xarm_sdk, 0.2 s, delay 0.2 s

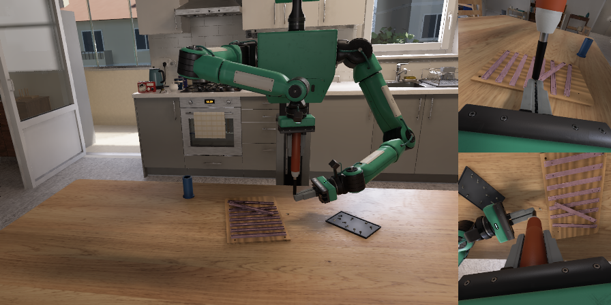R 538 -4 243, -2 0 -100, 20 -98 0, 29. L 534 7 76, 29 -93 -22, -96 -29 0, 2. Base. Camera 1617 -32 606, -93 -17 -32, -17 99 -4
right.set_servo_cartesian([538.0, -3.5, 243.5, -179.8, 1.3, 11.8])
right.set_gripper_position(226)
left.set_servo_cartesian([533.5, 7.1, 76.0, 179.6, -77.6, -72.6])
left.set_gripper_position(14)
base.move(0.0, 0.0, 0.0)

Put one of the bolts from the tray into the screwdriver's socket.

right.set_servo_cartesian([537.0, -3.2, 238.3, -179.8, 1.2, 11.8])
right.set_gripper_position(0)
left.set_servo_cartesian([534.8, 4.6, 78.2, 181.6, -85.2, -74.4])
left.set_gripper_position(0)
base.move(-0.1, 0.1, 0.0)
